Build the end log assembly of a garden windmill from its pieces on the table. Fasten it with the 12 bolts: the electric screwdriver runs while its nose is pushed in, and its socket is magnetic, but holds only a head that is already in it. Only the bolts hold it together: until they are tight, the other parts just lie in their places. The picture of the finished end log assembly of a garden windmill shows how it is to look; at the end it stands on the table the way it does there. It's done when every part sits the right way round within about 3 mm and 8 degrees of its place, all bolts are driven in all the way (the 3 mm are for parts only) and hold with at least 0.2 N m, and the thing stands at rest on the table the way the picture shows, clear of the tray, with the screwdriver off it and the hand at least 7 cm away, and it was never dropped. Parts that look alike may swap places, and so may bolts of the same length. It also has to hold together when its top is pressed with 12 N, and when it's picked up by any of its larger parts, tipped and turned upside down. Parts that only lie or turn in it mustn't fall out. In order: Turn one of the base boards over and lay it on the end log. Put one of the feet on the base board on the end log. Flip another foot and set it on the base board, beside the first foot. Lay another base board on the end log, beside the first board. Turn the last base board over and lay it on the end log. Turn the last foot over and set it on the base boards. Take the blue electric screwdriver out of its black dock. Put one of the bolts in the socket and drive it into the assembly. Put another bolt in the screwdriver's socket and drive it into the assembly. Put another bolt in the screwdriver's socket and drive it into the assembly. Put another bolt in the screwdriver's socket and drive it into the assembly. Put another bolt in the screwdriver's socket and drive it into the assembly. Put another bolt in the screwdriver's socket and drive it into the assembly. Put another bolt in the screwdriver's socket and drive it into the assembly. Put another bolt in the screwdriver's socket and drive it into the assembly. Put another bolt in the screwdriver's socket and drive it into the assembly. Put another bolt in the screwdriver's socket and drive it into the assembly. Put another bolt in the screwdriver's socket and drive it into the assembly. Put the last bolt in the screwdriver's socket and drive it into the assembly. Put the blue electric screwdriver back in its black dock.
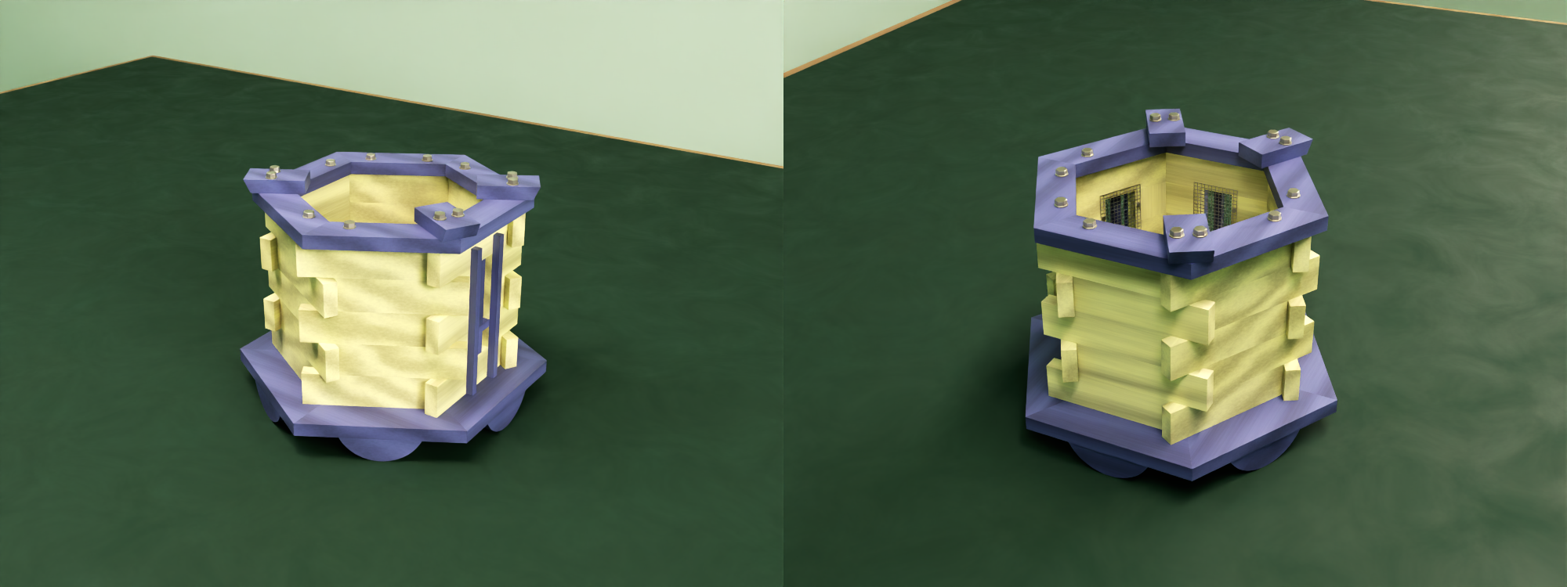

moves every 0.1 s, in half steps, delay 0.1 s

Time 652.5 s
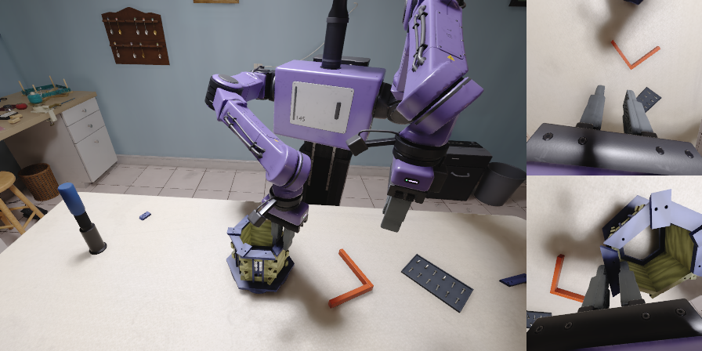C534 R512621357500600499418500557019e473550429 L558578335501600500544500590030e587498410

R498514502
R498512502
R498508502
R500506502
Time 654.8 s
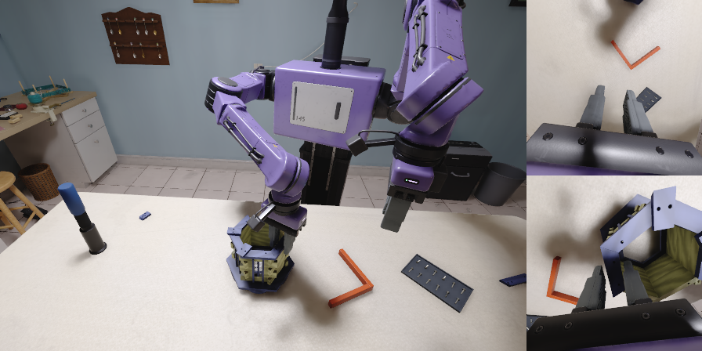C534 R512624358499600499418500557029e473552429 L558578334501600500544500590030e587498410

hold
hold
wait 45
R498496500
R498490500
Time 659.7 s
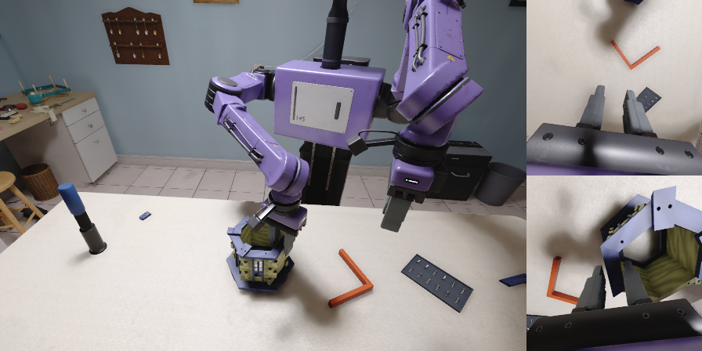C534 R512624358499600499418500557029e473552429 L558578335501600500544500590030e587498410

R498482500
R500474500
R500468502
R500466502
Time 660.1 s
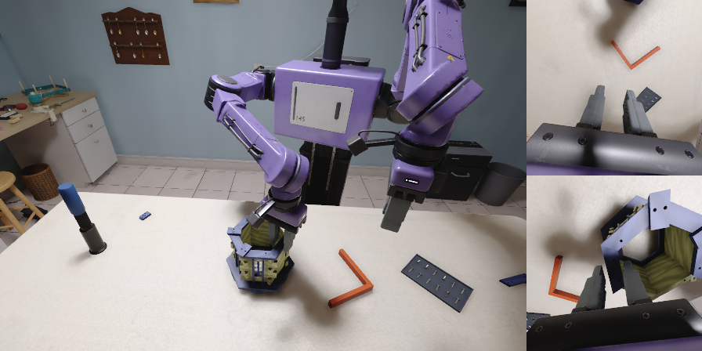C534 R512621358499600499418500557029e473550429 L558578335501600500544500590030e587498410

R500472502
R498478502
hold
hold
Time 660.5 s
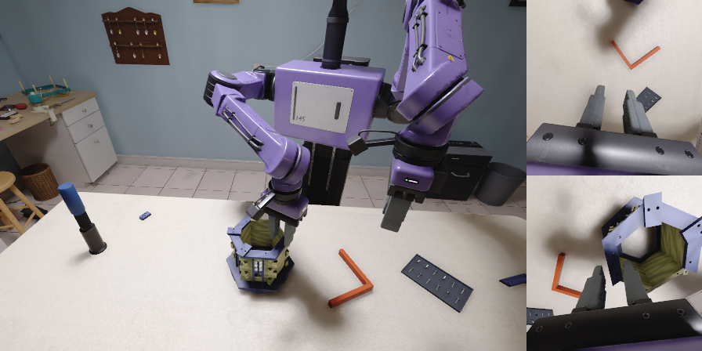C534 R512616358499600499418500557029e472548430 L558578335501600500544500590030e587498410

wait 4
R500496500 L500496500
R500482500 L500482500e500482500
R500464500 L500464500e500464500
R500444500 L500444500e500442500
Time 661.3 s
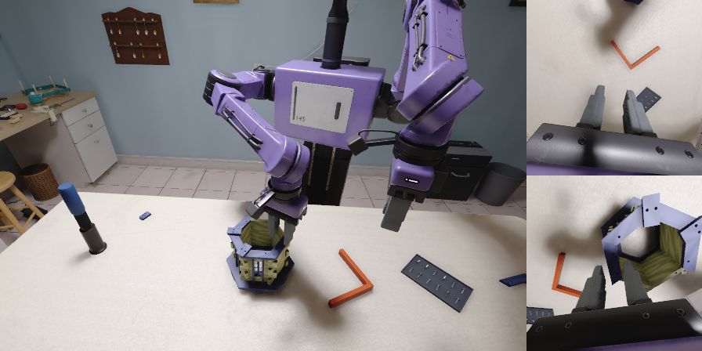C534 R512616358500600499418500557029e472547430 L558578334501600500544500590030e587497410

R502434500e500438500 L500434502e500432500
R502430500e498434500 L500430502e500428500
R500434500e498438500 L500434500e500430498
R500448500 L500448500e498440498
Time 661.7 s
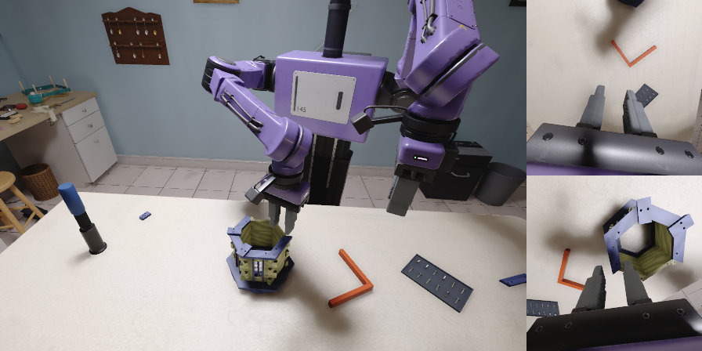C534 R512606358500600499418500557029e472537430 L558567335501600500544500590030e587488410

R500468500 L500468500
R500486500
hold
hold
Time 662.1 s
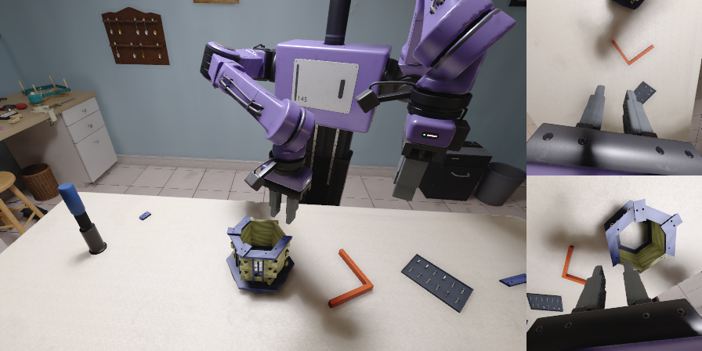C534 R512599358499600499418500557029e472530430 L558561335501600500544500590030e587480410

hold
hold
hold
hold
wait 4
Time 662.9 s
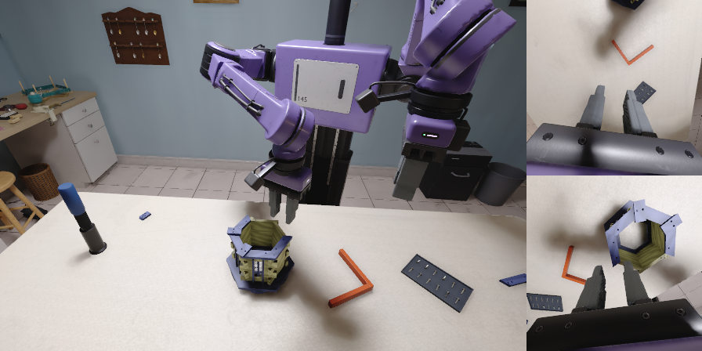C534 R512599358499600499418500557029e472530430 L558561335501600500544500590030e587480410

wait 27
L504502501500502498504
L514510502501508496500
L532522505503520492500
L553538508506532489500
L575552511508544485500
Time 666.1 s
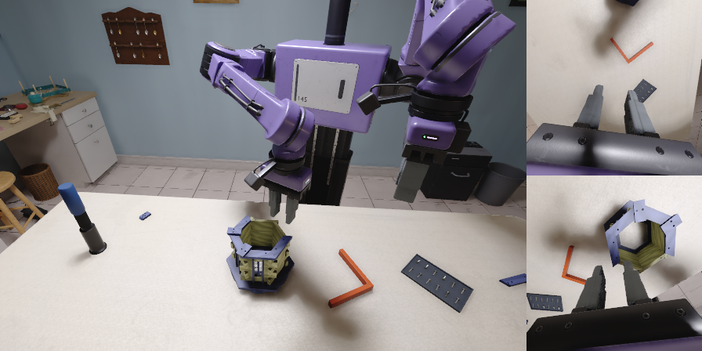C534 R512599358500600499418500557029e472530430 L560562335503600500547499588034e587480410

L589564514511554483500
L599570515515560482500
L603572516517562482500
L604574518517562482500
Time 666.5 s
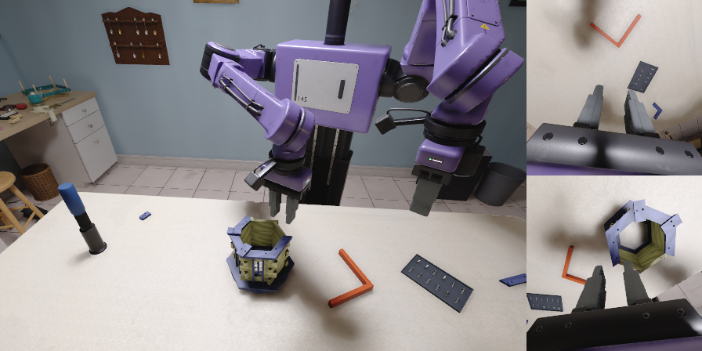C534 R512599358500600499418500557029e472530430 L573572337512599504570489571034e591481407

L604572520517560484500
L604570522519560485500
L604570522520560487500
L602570520522560487500
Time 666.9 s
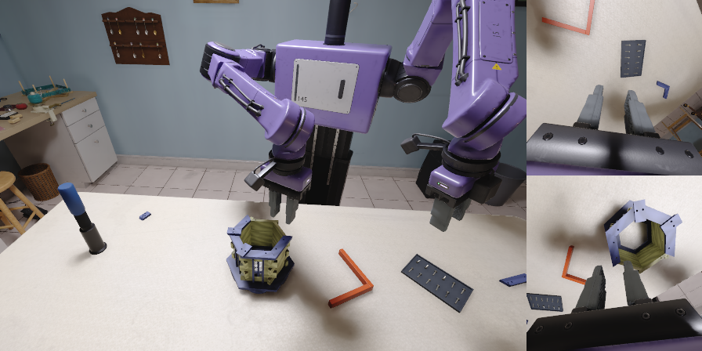C534 R512599358500600499418500557029e472530430 L590584340523597508588476541034e597482402

L601570515524560489500e543522458
L599570511524558489500
L597572513526558492500
L597572515526558492500
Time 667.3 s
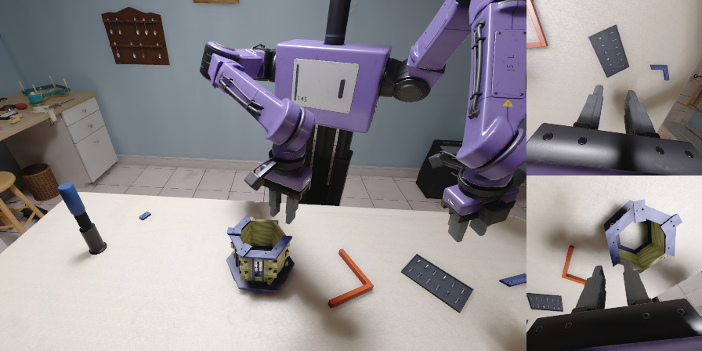C534 R512599358500600499418500557029e472530430 L607596343532594511594467505034e604486395

L595572516527558494500
L595570516527558496500e548540463
L599570517527556496500
L599568517529556498500
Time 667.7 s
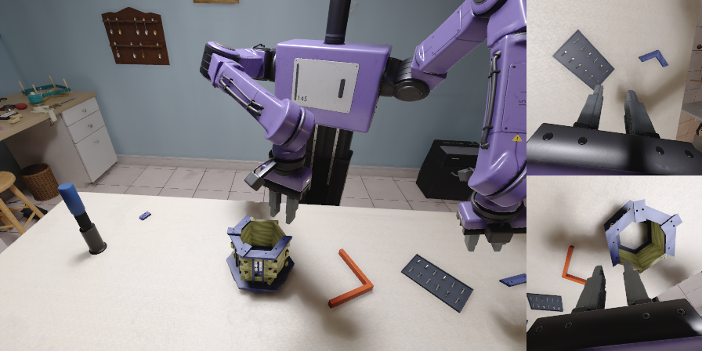C534 R512599358500600499418500557029e472530430 L623608346539591514589466469034e610492389

L599568517529556498500
L597568517530556501500
L598568519528554500500e558552476
L598566519530554501500
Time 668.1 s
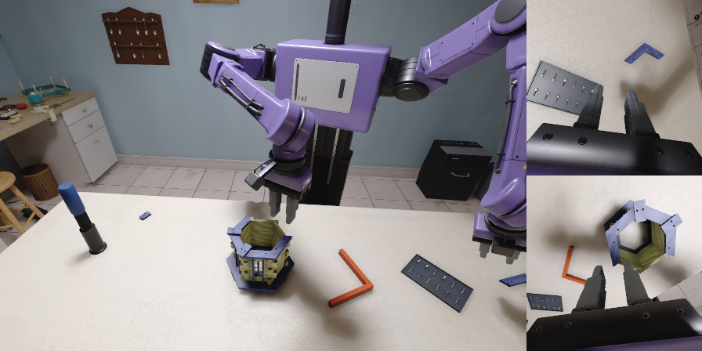C534 R512599358500600499418500557029e472530430 L639619349544588515573474437034e619500383

L599568517530554503500
L597568515530552503500
L595566512528550504500
L587562511526546504500e557558495
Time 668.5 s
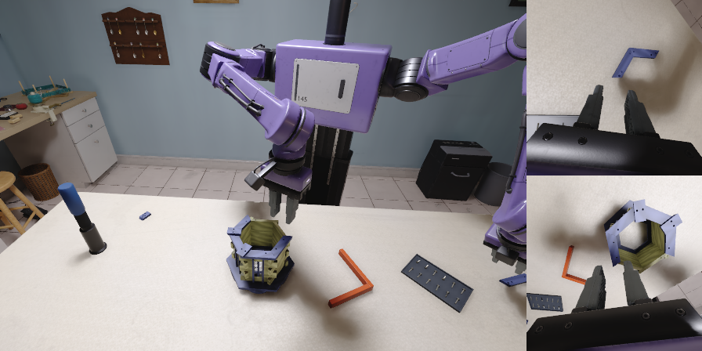C534 R512599358500600499418500557029e472530430 L655631352548586517550489414034e630509380

L575556509522540503500
L560546507518532503500
L540532504512522502500
L524520502508514501500
